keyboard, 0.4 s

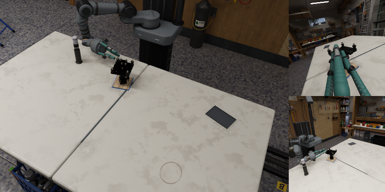R -145 935 1288, 70 -13 -70, -67 -47 -58, 27. Base. Camera 1098, 3 71 71, 100 -4 0

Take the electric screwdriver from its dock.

> a31 r31 w18 i3 q1 j9 z5
